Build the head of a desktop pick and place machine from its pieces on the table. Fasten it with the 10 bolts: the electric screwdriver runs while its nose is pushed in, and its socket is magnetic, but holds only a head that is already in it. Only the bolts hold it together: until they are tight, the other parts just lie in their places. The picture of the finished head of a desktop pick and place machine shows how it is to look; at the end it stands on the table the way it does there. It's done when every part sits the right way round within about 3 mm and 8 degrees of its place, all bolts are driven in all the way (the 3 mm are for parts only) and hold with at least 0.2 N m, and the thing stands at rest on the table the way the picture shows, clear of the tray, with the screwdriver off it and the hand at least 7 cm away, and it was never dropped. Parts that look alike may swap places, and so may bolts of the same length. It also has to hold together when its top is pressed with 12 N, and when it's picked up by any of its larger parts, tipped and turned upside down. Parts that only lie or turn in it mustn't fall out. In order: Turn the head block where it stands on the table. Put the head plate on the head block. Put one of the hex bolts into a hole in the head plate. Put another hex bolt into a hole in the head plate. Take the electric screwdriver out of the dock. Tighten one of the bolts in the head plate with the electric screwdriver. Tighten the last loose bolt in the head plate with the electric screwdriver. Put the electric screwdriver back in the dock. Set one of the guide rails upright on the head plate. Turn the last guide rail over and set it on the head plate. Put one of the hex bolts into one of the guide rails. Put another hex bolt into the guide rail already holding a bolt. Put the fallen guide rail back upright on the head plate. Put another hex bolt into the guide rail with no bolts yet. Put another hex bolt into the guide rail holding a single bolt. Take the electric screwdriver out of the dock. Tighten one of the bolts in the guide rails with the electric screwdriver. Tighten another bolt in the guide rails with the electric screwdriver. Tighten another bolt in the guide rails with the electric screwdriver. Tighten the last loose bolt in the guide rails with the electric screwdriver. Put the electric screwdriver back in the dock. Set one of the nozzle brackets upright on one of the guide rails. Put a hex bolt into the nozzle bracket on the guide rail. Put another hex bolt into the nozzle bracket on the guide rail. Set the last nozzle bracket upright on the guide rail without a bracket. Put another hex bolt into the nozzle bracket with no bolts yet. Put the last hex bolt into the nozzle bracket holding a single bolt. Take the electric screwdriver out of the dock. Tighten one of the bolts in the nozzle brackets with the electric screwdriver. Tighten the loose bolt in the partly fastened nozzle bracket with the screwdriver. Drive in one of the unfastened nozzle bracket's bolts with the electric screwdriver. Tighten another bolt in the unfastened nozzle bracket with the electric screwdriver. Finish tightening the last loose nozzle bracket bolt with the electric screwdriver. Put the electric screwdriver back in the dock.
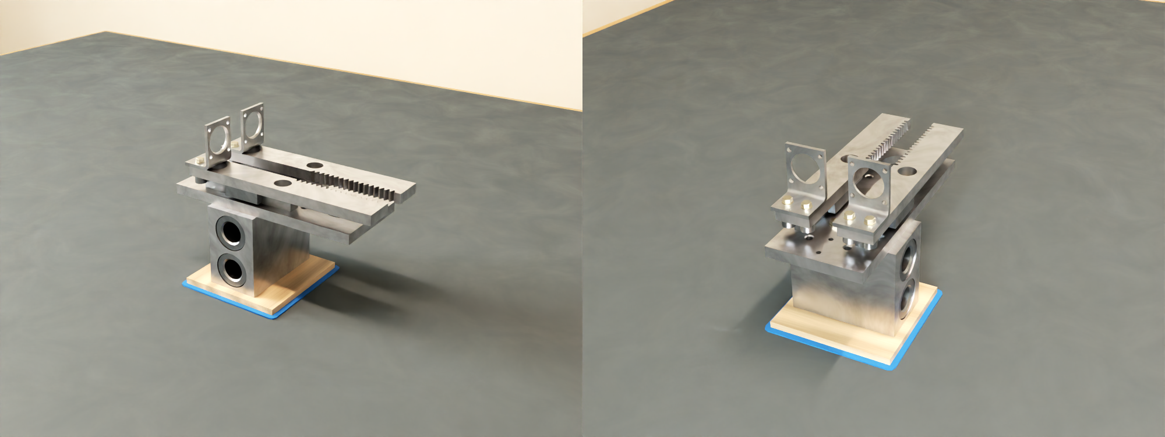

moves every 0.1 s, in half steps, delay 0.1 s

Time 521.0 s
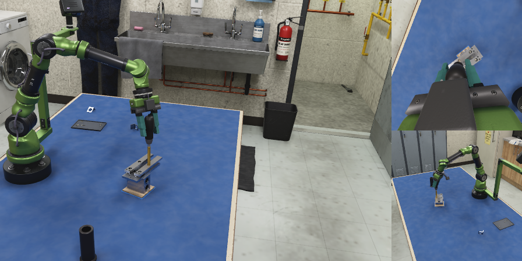C525 R468653564521594472417501444040e380583578

R500510500
hold
R500506500
hold
hold
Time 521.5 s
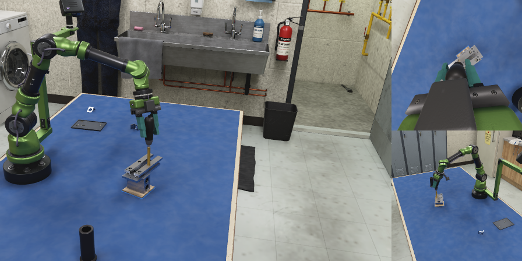C525 R468654564521594472417501444040e380583578

hold
hold
hold
hold
hold
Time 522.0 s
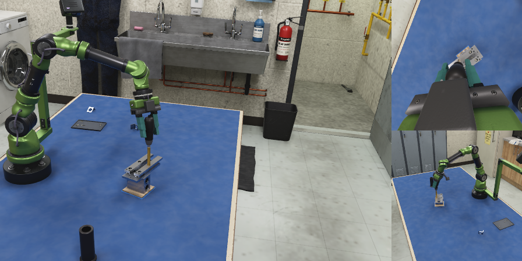C525 R468654564521594472417501444040e380583578

hold
hold
hold
hold
hold
